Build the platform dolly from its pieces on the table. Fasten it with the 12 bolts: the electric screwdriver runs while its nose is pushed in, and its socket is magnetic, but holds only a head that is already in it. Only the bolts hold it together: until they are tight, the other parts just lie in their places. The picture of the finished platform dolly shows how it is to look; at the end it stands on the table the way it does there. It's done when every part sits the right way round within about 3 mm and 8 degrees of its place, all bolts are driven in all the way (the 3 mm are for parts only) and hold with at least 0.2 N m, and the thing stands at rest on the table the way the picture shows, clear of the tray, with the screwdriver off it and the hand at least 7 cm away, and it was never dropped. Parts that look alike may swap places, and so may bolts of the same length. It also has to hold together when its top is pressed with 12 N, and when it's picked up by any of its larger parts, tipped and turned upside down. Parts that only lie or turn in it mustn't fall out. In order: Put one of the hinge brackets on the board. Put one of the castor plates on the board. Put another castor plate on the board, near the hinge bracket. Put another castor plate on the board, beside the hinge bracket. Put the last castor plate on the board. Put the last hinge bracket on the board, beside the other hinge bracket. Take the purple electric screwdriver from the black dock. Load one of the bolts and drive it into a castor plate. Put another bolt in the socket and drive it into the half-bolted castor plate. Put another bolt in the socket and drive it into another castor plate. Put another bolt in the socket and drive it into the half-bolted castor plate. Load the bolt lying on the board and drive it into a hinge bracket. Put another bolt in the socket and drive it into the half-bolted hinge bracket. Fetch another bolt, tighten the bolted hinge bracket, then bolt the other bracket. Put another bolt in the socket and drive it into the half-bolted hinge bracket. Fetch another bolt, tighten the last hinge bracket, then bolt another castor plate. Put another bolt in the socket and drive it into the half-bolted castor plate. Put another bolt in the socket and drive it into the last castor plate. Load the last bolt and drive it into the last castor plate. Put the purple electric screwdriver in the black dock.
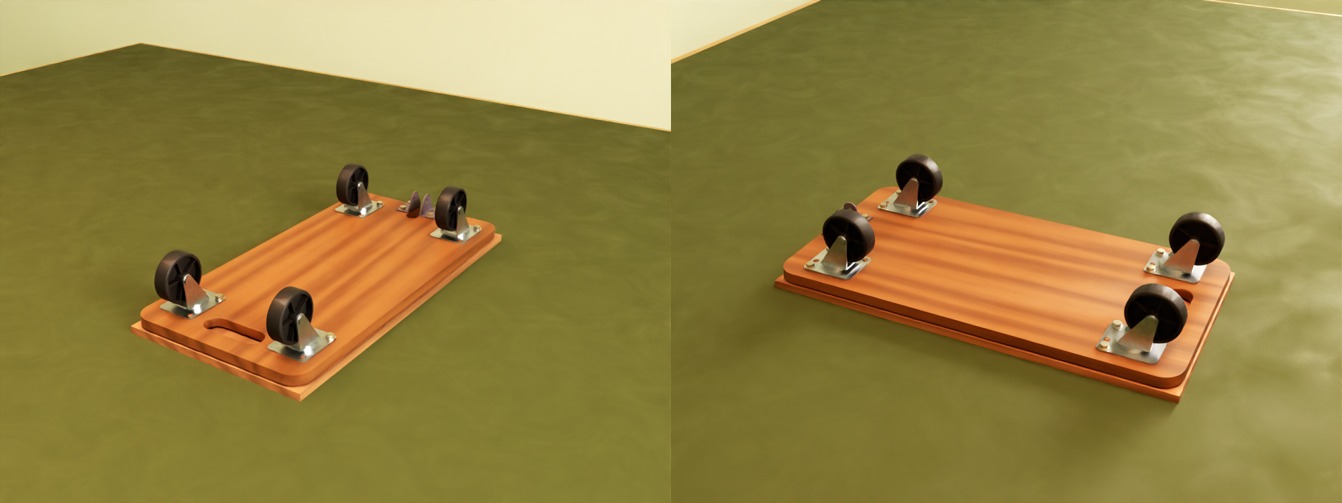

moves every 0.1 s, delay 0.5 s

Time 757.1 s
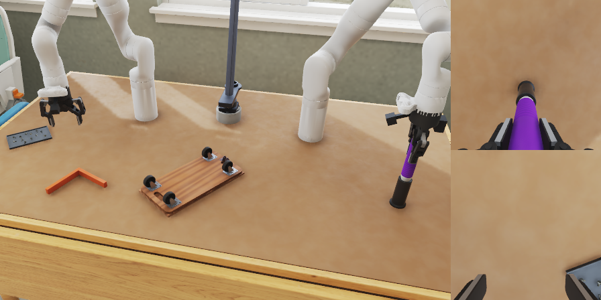C535 R358700569500600499401500488085e397553580 L633673488500600500522500598037e625555555

R466501508500504500500
R477500505500503500500
R489500502
R495500501
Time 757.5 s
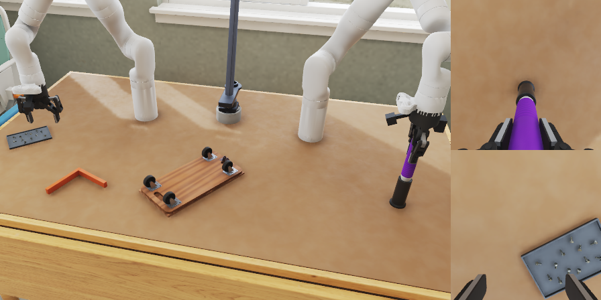C535 R336700575500600499400500498085e384558578 L633673488500600500522500598037e625555555

R500500500500500501500
R500500500
hold
hold
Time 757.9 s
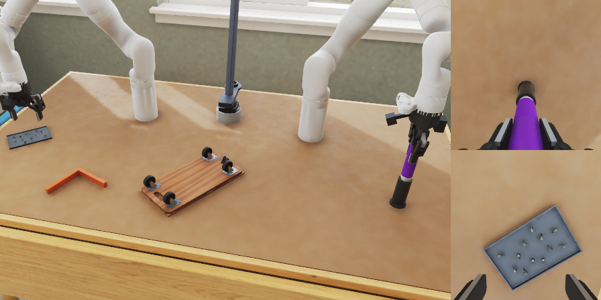C535 R320700579501600500400501504085e374563577 L633673488500600500522500598037e625555555

hold
hold
hold
hold
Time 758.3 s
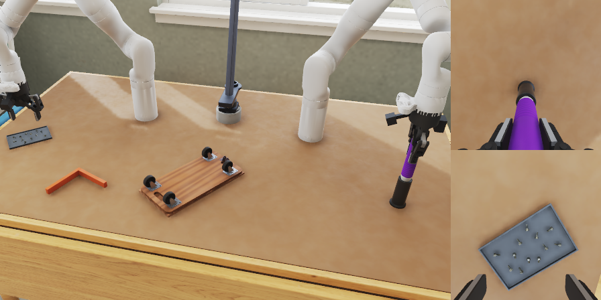C535 R320700579500600500400500504085e374563578 L633673488500600500522500598037e625555555

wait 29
R500500500500500500460
R501501500500498500460 L500498500
R501501500500496500460 L500495500
R503502500500492500460 L500487500
R503504500500486500460 L500479500
R505505500500482500464 L501470499
R506506500500479500500e498499504 L501463500
R506506500500477500500 L500458499
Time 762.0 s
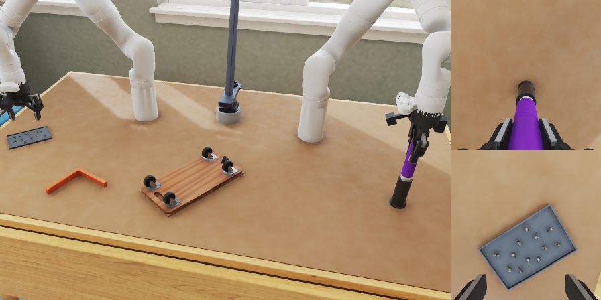C535 R320700579500600500400500502068e374563578 L633673488500600500522500598037e625555555

R506507500500476500500 L499456500
R505506500500477500500 L493459501500501500500e490494509
R506506500500477500500 L485464502500502500500
R506506500500477500500 L472474503501504500500
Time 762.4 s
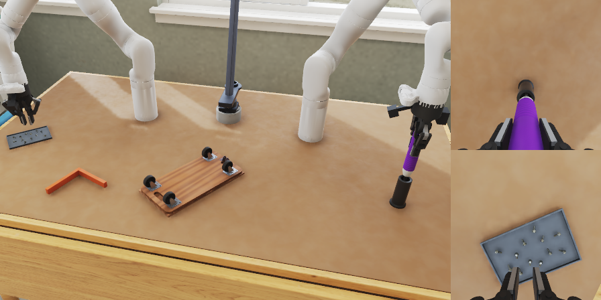C535 R322702579500600500401500485008e373563580 L633665488500600500522500598037e623553558

R506507500500477500500 L462480504500506500500
R506506500500476500500 L454487506500507500500
R507506500500477500500 L451490506500508500500
R506506500500477500500 L449492506501509500500
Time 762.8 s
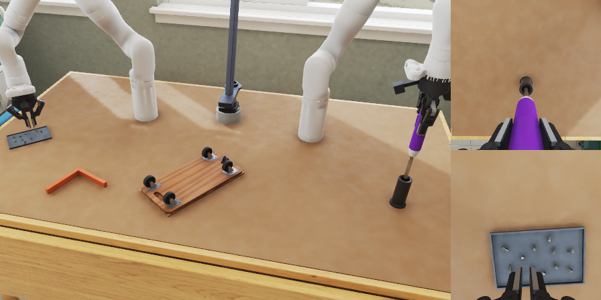C535 R324705579500600500412500452009e372562582 L632647488500600499522501598037e617550563

R505506500500477500500 L449493506500510500500
R506506500500478500500 L449494506500510500500
R505506500500481500500 L449495506500511500500
R503504500500485500500e497501502 L449495506500512500500
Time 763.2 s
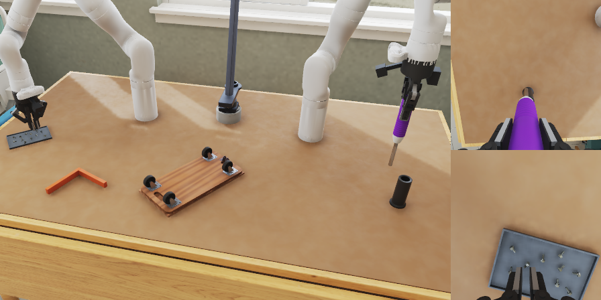C535 R327707578500600500434500425009e370562586 L618639490500600499530501596037e609546567

R502503501500490500500 L448496507500513501500
R502501500500494500500 L449497506500514501500
L449498505500515500500
L449499505500516500500e504503482
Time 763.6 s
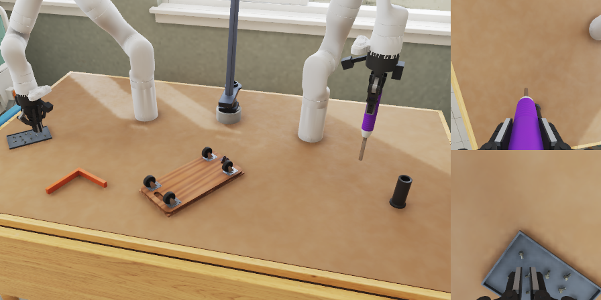C535 R329710578500600500463500407009e368562590 L596636493500600500543500590037e601544570

L449500505500518501500
L449502504500520501500
L449503504500521501500
L451504504500522500500
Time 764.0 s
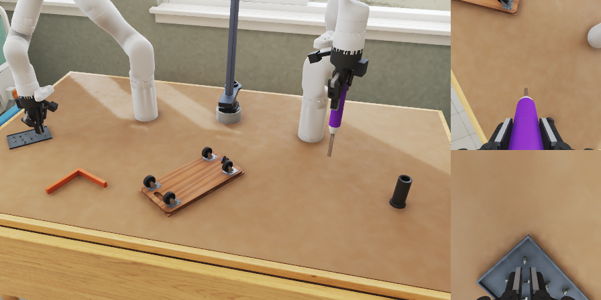C535 R330711579500600500479500402009e367563591 L574635495500600500559500581037e597544569

L453506505500523500500
L456508505500524501500
L459508505500525501500
L463509505500525501500
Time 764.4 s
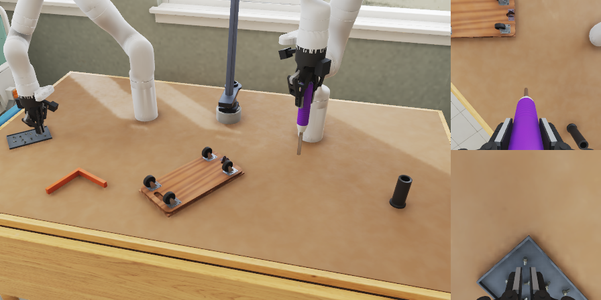C535 R330711579500600500479500402009e367562591 L552635498500600500578500562037e598545560

L466512504500525500500
L470513503500523501500
L474512504500521501500
L482509502499517501500
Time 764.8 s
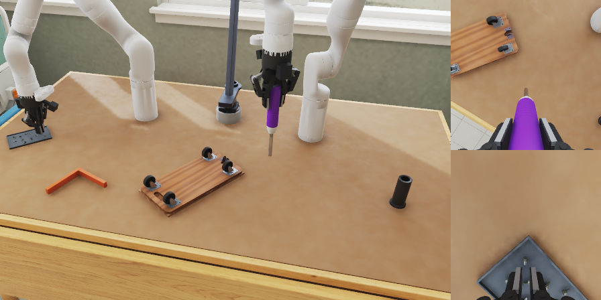C535 R330711579500600500479500402009e367562591 L532638500500600500594500533037e595549545

L488506501499512500500
L494503501500506500500
L497500501
hold
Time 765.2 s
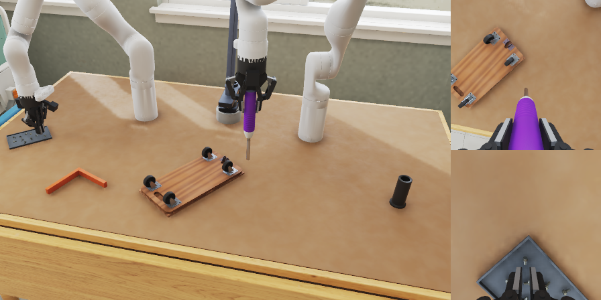C535 R330711579500600500479500402009e367562591 L518643501500600501600500497037e589555532

hold
hold
hold
hold
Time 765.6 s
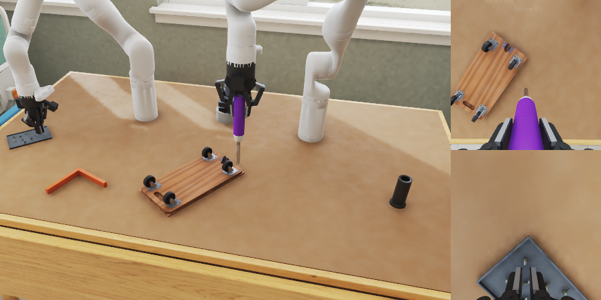C535 R330711579500600500479500402009e367562591 L512647502500600500598500478037e585557527

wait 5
R500501500500501500500
R500503501500502500500
R500506501500503500500
R501508501
R501508501
R501506500
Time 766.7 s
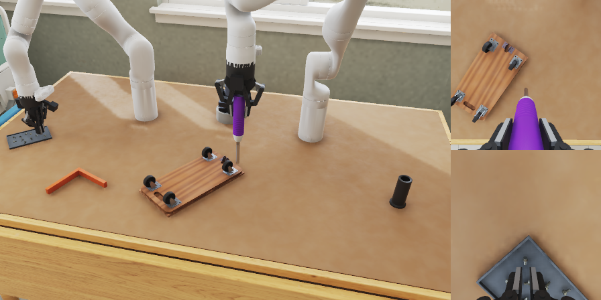C535 R330711579500600500479500402009e367562591 L512647502500600500598500478037e586557527

R500504500500501500500
hold
hold
hold
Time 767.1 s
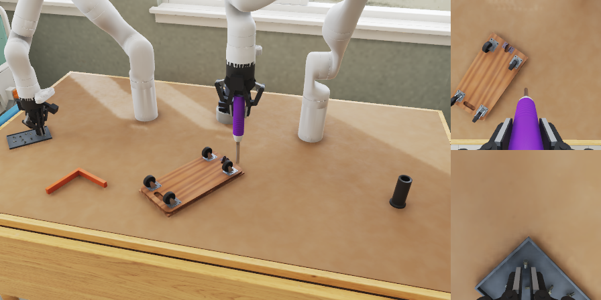C535 R330714579500600500476500403009e365564590 L512647502500600500598500478037e586557527

hold
hold
hold
R500502500500500500495
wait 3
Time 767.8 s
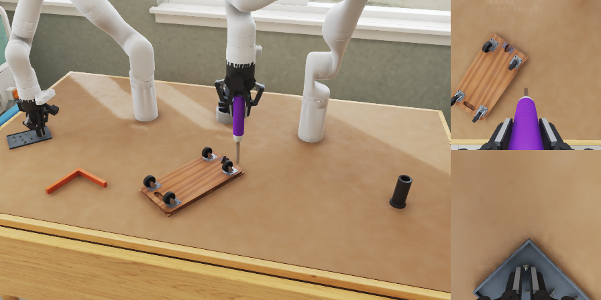C535 R330715579500600500475500403009e364565590 L512647502500600500598500478037e586557527

hold
hold
hold
hold
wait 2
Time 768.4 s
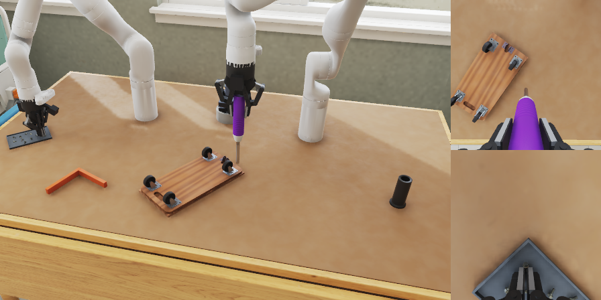C535 R330715579500600500475500403002e364565590 L512647502500600500598500478037e586557527

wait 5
R501499500 L498501502499500502500
R501495500 L495503505499500505500
R502487499 L491507509499500510500e520500501
R503479498500499499500 L487510512498500515500e533506495
R510478494500499498500 L483514516498500519500e540510491
R519480490501498497500 L481514518498500520500e540513490
R529486486501497495500 L482514517499500519500
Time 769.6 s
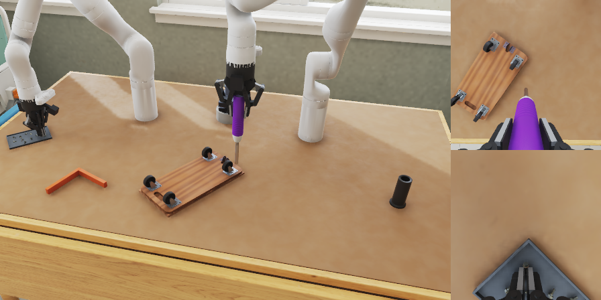C535 R331715579501600500475500403002e364565590 L511647503498600500598502478037e586557528

R538493482501497493500 L484513514499501516500
R545499479501497491500 L487512510499501512500
R547500477501496491500e509499487 L492508506
R546499478500496491500 L496504502500500503500
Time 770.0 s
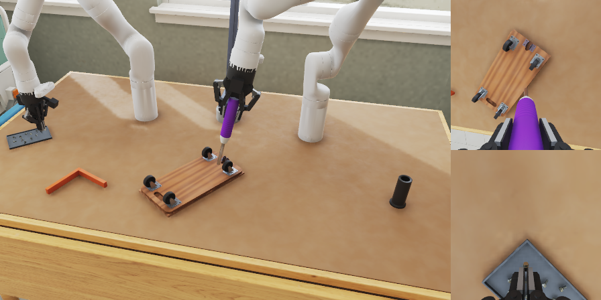C535 R334707577502600500476501403002e370560591 L505653508476597497595523478037e597559527

R547500477500497491500 L498501500
R547500477500497491500
R548500476500496491500
R547500477500496491500e505503486
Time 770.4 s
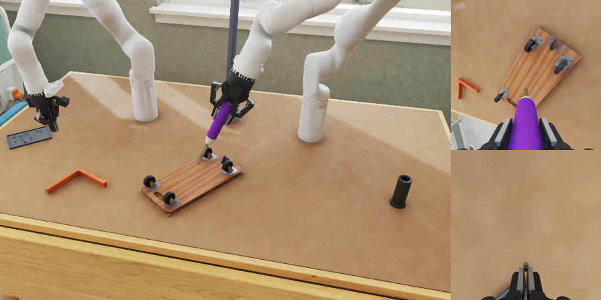C535 R350704569513599502481504402002e376558589 L499659514457590495588541477037e607562525

R547500477500496491500
R546499477500497491500
R546499477499497491500
R547499477499497491500
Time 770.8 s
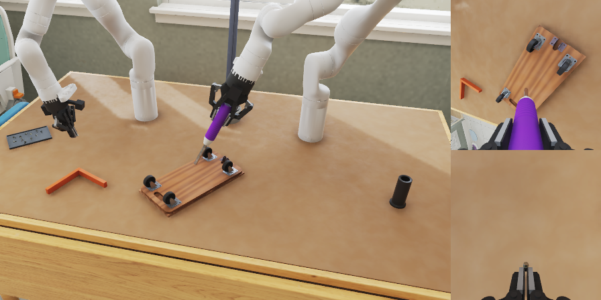C535 R370704559525597503487507401002e379558584 L499659514456590495588542477037e607562525

R547499477499497490500
R546498476499496490500e501509482
R546499476499497491500
R547499476499497491500
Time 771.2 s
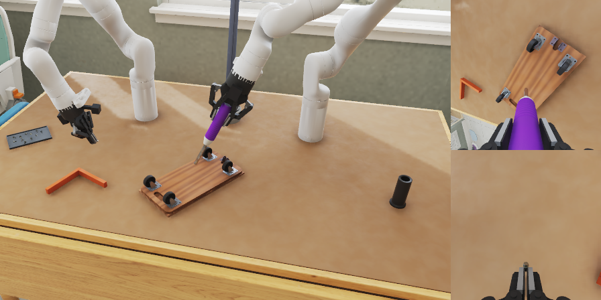C535 R390703549536593505493508401002e382559578 L499659514456590495588542477037e607562525

R546500476499497491500
R546499476498497491500
R547499477498497491500
R547499478498498490500e501516478
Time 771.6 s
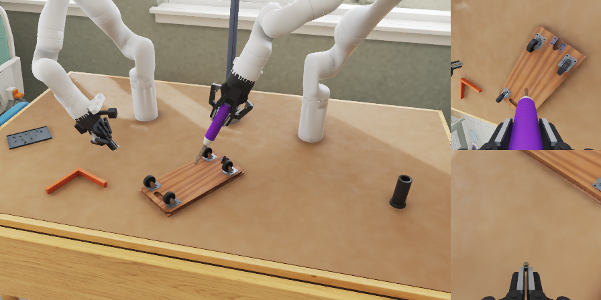C535 R410703540548587507500508400002e382563571 L499659514456590495588542477037e607562525

R547499477498498490500
R546499477498497491500
R546499477498497491500
R545499479498498491500
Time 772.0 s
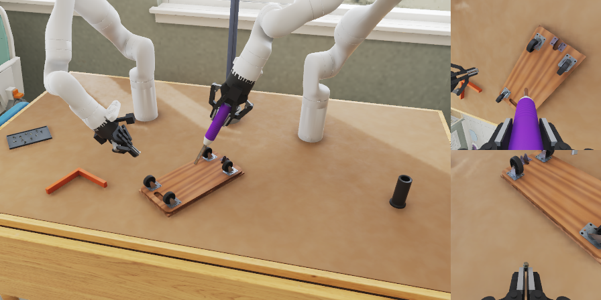C535 R430703529558581508505506400002e382568562 L499659514456590495588542477037e607562525

R543501481498499492500
R538503484498499493500
R530506489499499495500
R521507494
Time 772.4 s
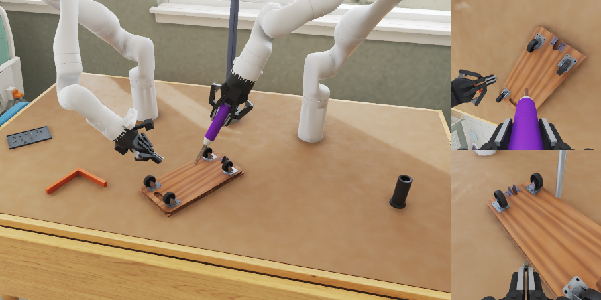C535 R450702520568573510511503401002e384575552 L499659514456590495588542477037e607562525

R512506498
R505504500
R501502500
hold
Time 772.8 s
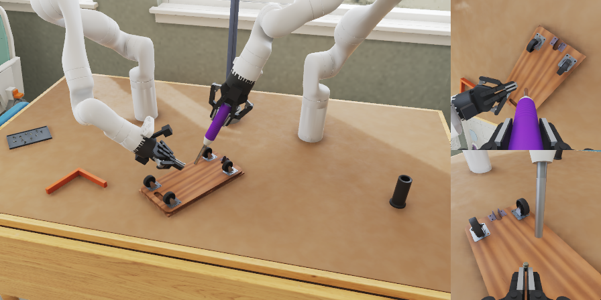C535 R468703512575565510513500401002e385584543 L499659514456590495588542477037e607562525

hold
hold
hold
hold
